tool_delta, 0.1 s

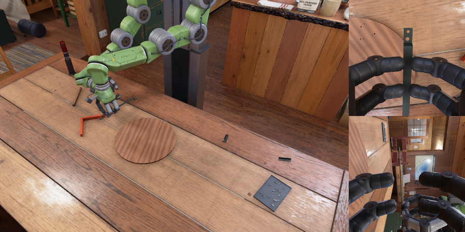R -295 763 996, 82 -1 -57, -1 -100 1, 26, tips 18 -21 131, 18 21 131, -18 21 131, -18 -20 131. L -310 781 874, -1 100 0, -72 -1 70, 4, tips 18 10 129, 18 -10 129, -18 -10 129, -18 10 129. Base. Camera 1710, 0 68 74, 100 0 0

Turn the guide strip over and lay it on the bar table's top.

R500500500500500500500t500500500i500499500m500500500r500500500 L483485519500500532497t500500499i500502498m500502499r500498499 B500500500
